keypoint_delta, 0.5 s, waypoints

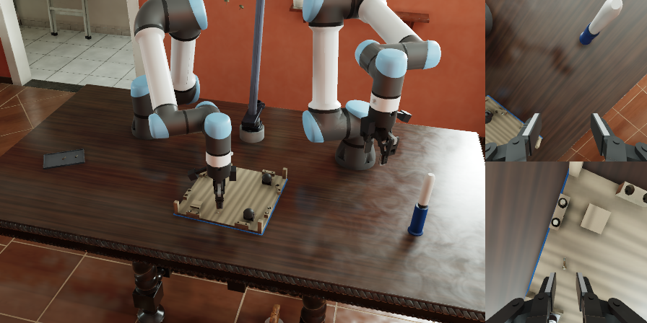R -69 1008 1273, 0 100 0, -4 0 100, 26. L 380 779 1198, 0 100 1, 43 1 -90, 63. Camera 1075, 0 56 83, 100 -1 0

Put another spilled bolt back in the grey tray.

R502501500501499498499499498 L500500500
